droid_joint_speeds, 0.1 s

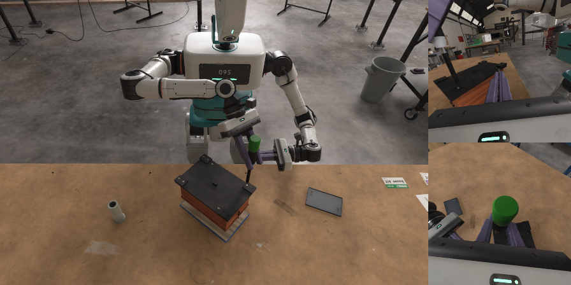R joints 105 15 -87 99 -107 69 -125, 535 86 1090, 54 37 -75, 56 -83 0, 30. L joints 11 31 -7 104 -67 79 -70, 405 84 971, 0 -99 -10, -100 0 0, 2. Torso joints 351. Base. Camera 1087 -64 1767, -69 2 -72, 1 100 2

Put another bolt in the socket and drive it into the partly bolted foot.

[0.16, 0.11, 0.17, 0.42, 0.19, 0.17, 0.13, 1.00, 0.00, 0.00, 0.01, 0.01, 0.00, 0.00, 0.01, 1.00, 0.000, 0.000, 0.000, 0.00]
